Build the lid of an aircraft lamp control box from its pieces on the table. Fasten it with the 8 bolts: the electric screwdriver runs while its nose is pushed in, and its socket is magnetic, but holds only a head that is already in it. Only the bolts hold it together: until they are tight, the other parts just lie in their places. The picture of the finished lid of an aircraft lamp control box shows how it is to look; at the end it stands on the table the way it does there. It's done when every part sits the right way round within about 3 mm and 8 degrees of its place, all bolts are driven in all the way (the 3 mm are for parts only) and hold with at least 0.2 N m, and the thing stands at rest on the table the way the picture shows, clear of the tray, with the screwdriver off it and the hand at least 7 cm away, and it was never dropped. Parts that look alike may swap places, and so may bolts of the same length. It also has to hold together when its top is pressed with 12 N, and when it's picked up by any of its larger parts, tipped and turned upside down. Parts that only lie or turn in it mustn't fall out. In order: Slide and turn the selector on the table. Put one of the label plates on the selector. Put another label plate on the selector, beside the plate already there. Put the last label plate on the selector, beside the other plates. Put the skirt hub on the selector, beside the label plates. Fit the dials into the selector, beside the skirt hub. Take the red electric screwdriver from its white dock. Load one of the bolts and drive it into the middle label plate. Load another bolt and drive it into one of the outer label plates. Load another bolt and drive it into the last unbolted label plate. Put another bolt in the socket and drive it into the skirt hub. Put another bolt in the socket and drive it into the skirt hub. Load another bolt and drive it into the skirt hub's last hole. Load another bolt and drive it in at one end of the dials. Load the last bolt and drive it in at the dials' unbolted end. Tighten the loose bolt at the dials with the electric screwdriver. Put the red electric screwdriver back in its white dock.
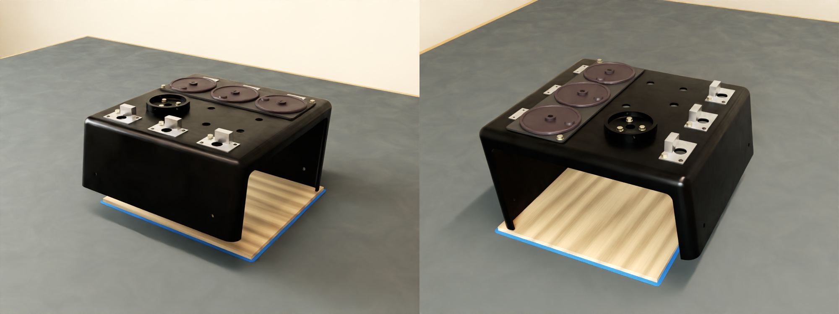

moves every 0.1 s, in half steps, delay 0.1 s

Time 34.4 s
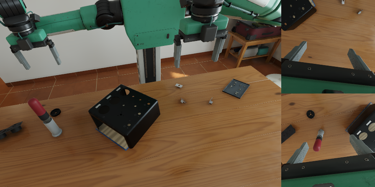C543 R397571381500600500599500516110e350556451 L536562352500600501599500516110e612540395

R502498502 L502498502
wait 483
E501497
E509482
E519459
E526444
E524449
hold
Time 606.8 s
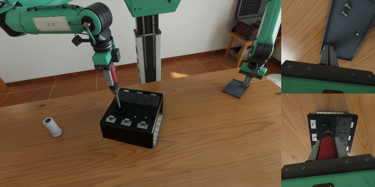C543 R465582363500600500511500599036e379530399 L639651421500600500426500567002e668533483

hold
hold
Re506532508
R498510502
hold
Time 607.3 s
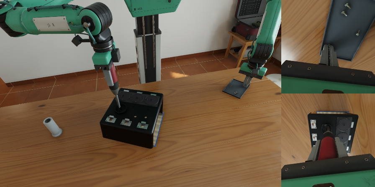C543 R465582363500600500511500599036e380532399 L639651421500600500426500567002e668533483

R498508500
hold
hold
hold
R496508502
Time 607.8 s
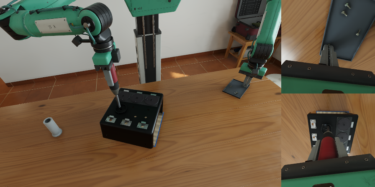C543 R466582363501600500511500599036e380534400 L639651421500600500426500567002e668533483

hold
hold
hold
hold
R498510502
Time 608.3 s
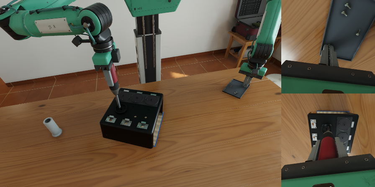C543 R465582363500600500511500599036e380534400 L639651421500600500426500567002e668533483

hold
R496508502
hold
hold
hold
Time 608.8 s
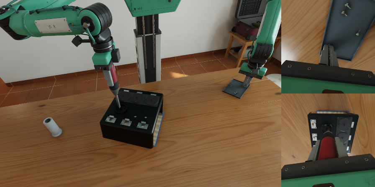C543 R465582363500600500511500599036e380534400 L639651421500600500426500567002e668533483

R500508500
hold
R500510504
R498506504
hold
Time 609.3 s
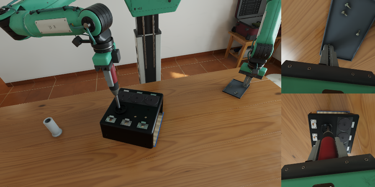C543 R465582363500600499511501599036e380534400 L639651421500600500426500567002e668533483

hold
Re510546508
hold
R496508504
R496508502
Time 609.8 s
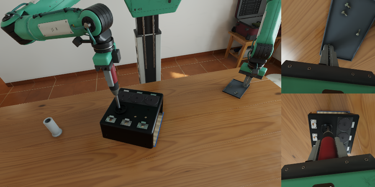C543 R466583363500600499510501599036e381540401 L639651421500600500426500567002e669533483

hold
hold
hold
hold
R498508502
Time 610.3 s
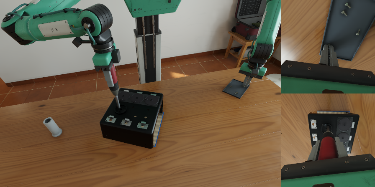C543 R465583363500600499511501599036e381540401 L639651421500600500426500567002e669533483

hold
hold
hold
hold
hold
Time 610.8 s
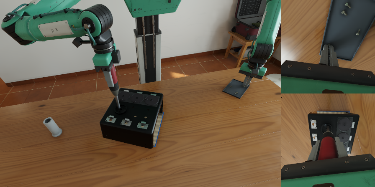C543 R465583363500600499511501599036e381540401 L639651421500600500426500567002e669533483

Re506518506
hold
R496508504
hold
R498508502
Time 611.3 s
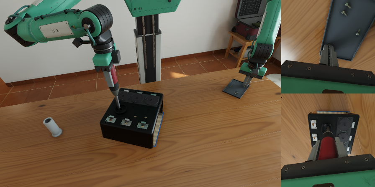C543 R465583363500600499511501599036e382542402 L639651421500600500426500567002e668533483

hold
hold
hold
hold
hold
